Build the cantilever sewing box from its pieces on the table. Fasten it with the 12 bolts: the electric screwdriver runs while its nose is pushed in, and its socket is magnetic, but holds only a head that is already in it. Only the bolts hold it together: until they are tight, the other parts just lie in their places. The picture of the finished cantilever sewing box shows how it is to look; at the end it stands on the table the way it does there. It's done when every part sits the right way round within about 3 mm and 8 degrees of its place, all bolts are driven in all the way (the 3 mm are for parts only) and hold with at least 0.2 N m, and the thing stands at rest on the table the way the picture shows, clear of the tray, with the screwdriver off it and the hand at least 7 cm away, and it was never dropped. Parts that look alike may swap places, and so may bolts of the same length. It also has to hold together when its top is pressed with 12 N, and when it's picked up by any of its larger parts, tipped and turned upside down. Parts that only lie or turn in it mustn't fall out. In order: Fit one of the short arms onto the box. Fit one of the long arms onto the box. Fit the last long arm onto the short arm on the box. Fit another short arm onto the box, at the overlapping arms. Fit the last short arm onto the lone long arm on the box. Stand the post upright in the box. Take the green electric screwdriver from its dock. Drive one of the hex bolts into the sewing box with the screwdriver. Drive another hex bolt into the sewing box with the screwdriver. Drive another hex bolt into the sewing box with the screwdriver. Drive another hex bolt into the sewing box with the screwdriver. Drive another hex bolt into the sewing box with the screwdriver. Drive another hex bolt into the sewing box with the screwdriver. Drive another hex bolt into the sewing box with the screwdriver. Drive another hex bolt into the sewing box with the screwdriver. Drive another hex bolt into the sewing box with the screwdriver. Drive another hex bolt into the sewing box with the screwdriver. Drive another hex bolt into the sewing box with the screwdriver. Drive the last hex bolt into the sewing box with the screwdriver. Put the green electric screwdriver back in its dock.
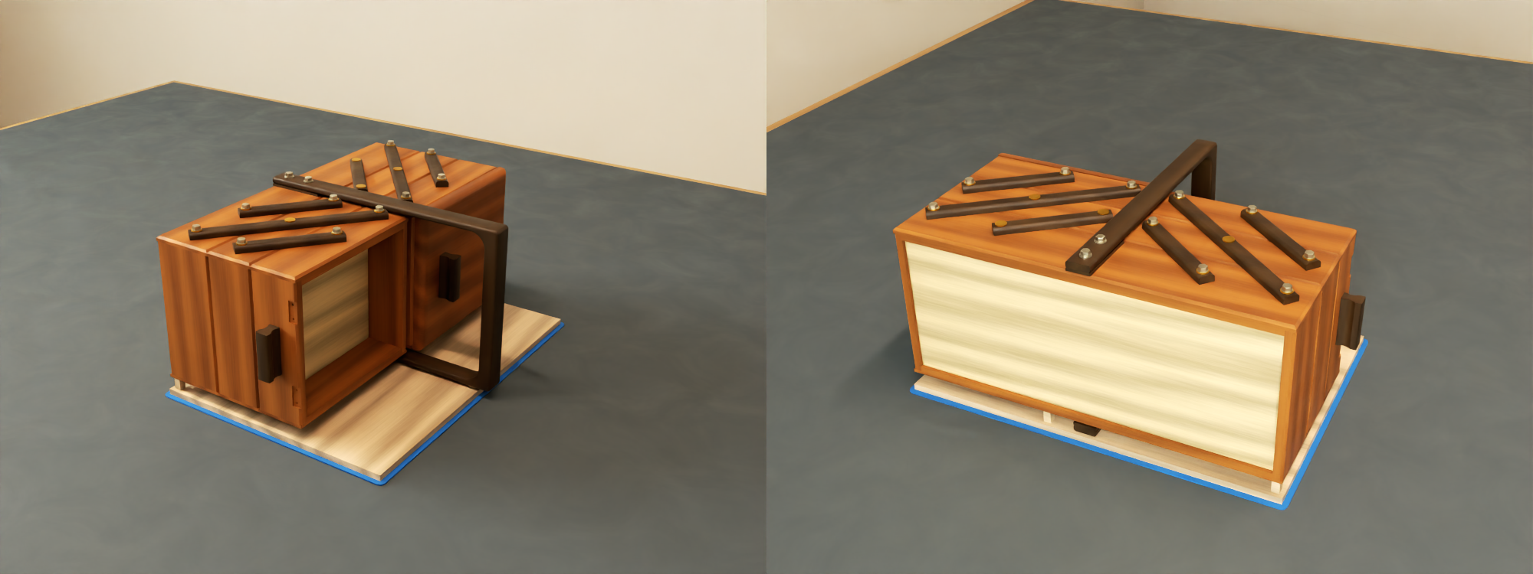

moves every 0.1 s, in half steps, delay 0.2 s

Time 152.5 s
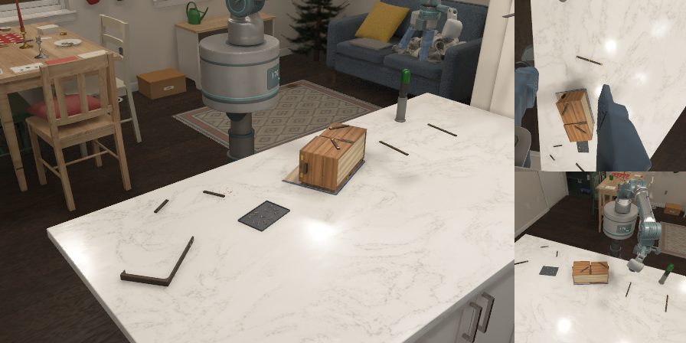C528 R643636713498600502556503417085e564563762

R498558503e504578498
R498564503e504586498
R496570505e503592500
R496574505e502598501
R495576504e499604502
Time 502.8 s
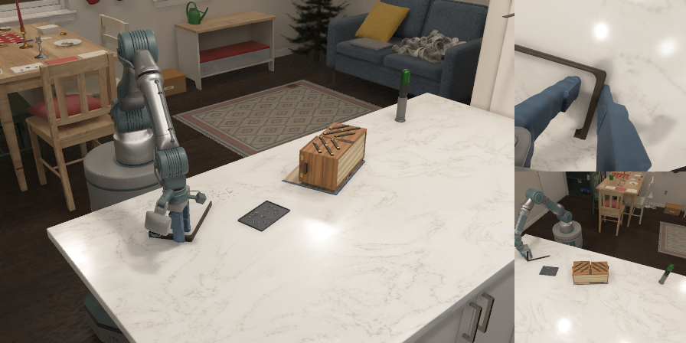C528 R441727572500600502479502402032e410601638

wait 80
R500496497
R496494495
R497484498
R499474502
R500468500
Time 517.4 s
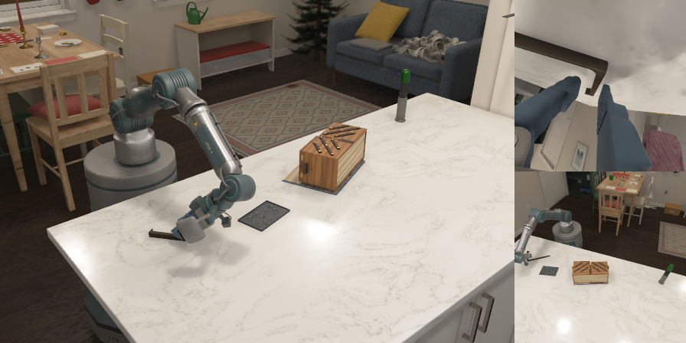C528 R437723572427567516479501402032e436629627

hold
hold
R499496502499500502468
hold
hold
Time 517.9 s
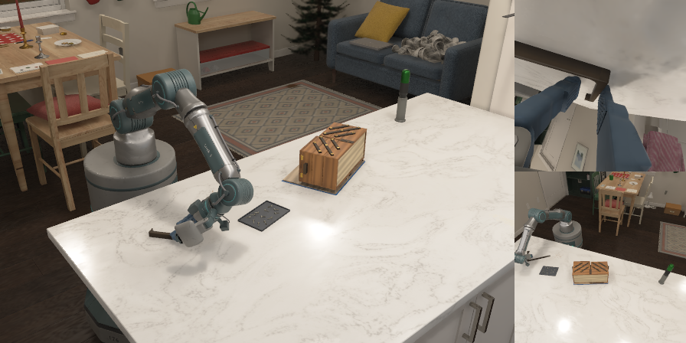C528 R437725573427567516479500402032e436629627

hold
hold
hold
hold
hold
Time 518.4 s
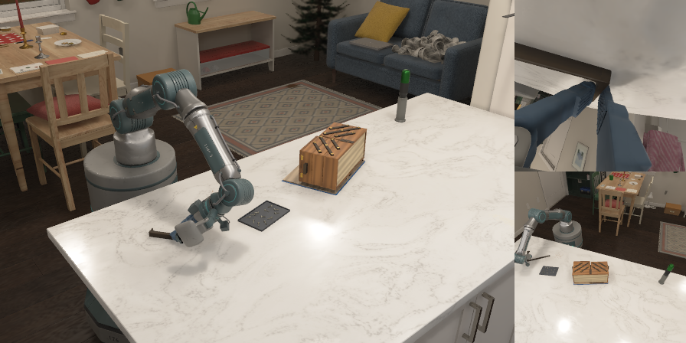C528 R437725573427567516479500402010e436629627

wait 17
R499490502
R499472504
R502448507500498497500
R511424508499490494500
R525412511499480492500
R547410514498468489500
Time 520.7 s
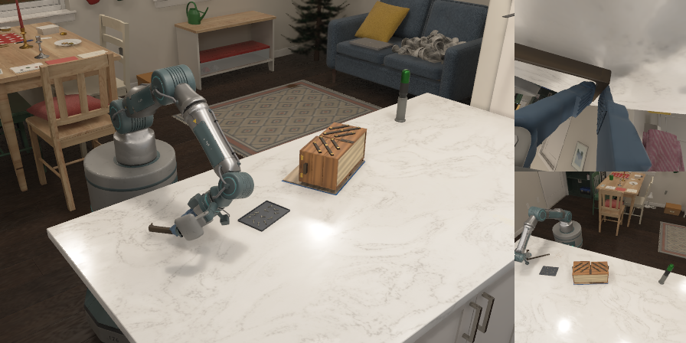C528 R438716573428568513482500402010e435623631

R563418522499460487500
R573428529500452483500
R576438536501450481500
R578446542504448481500
R579454548506448482500
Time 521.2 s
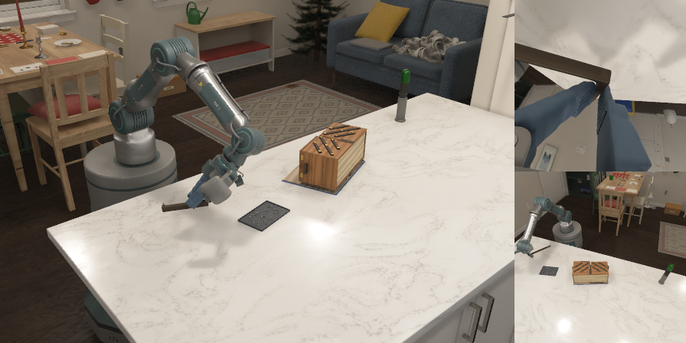C528 R453697579437577488518500402010e434606648

R578460552507448483500
R576462556509448482500
R575466560511448481500
R573468563513448482500
R573470566513448485500
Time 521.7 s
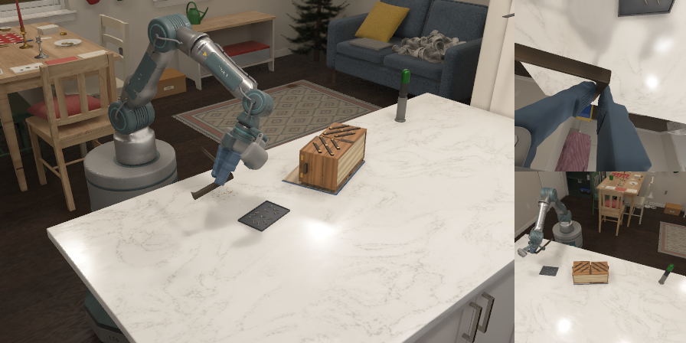C528 R473687592459586469560500420010e429594665

R572472568515448486500
R568476572517450487500
R566476576518448489500
R562476578519448491500
R557478581518448493500
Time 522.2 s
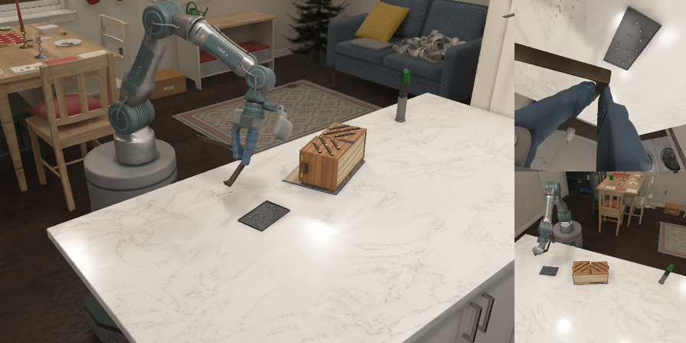C528 R491681609484593468589500455010e424588675

R552484581519448494500
R548488583521448495500
R545488580522448497500
R541486580521448498500
R538486580520448503500
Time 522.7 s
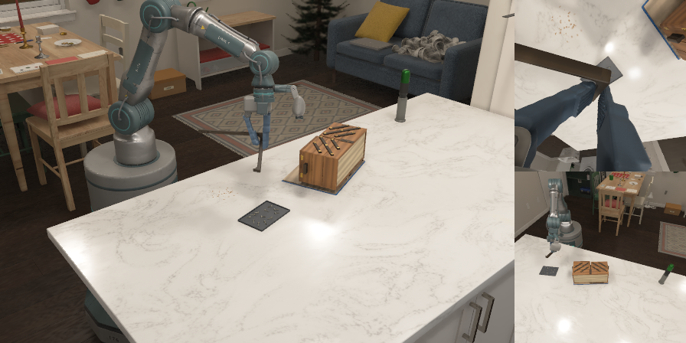C528 R505677630500598479600500500010e422585681

R534488579519448504500
R532490578521448505500
R527490575520448507500
R526490573520448510500
R521494570519448511500
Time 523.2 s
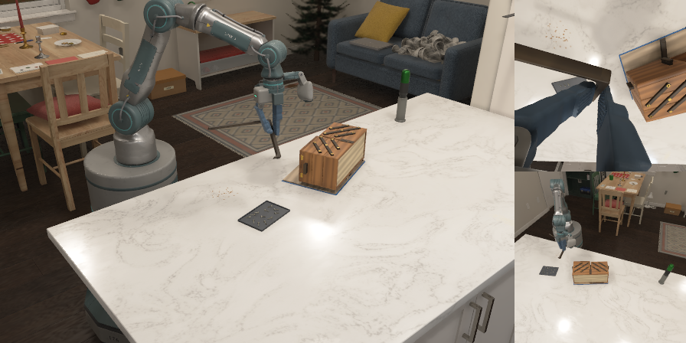C528 R514674649502600496589500545010e425586684

R518496567516448512500
R515498563515448513500
R514498562514448515500
R511500555513448517500
R508498553511450515500
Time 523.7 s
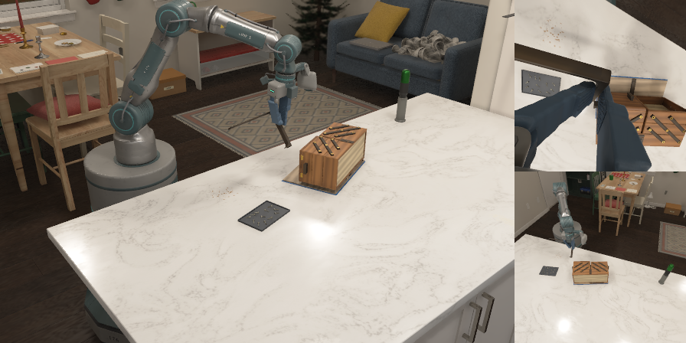C528 R519674666489599508560500580010e435591685

R505498551510450517500
R503496547507448518500
R502498544506448519500
R502496541503448520500
R501498536501448518500
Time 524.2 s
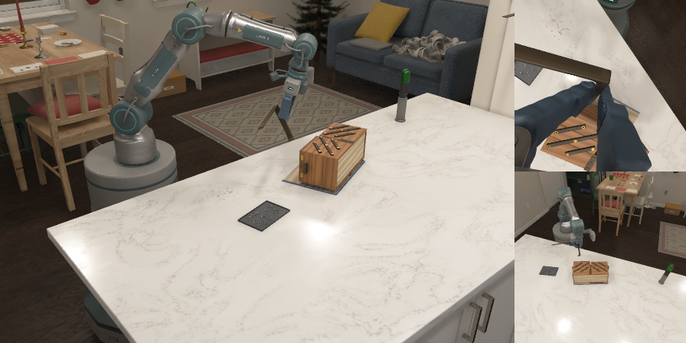C528 R520674679471596506518499598010e446598689

R501498533500448520500
R500500530499448519500
R504500525496448519500
R503500520494448518500
R504502515493448517500
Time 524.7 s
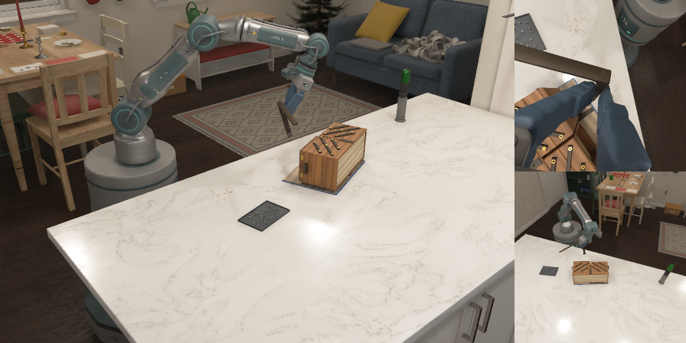C528 R521674687457589488472499596010e455605697

R506500512491448516500
R510500510489448515500
R517502510489450515500
R525504511488450513500
R535510513487456511500
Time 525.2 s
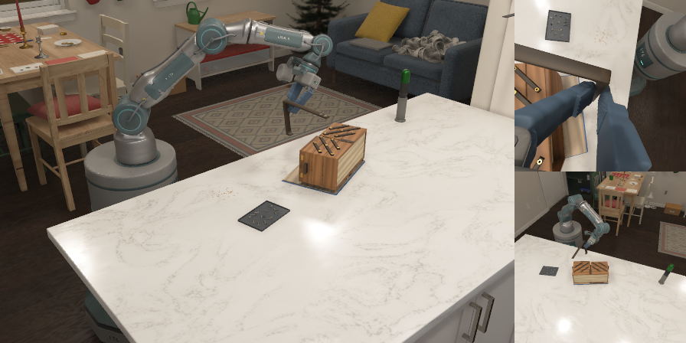C528 R524675690456581461433499574010e459610707

R545516520490464507500
R543526522492476504500
R531534518496486502500
R516530512497494500500
R505516504
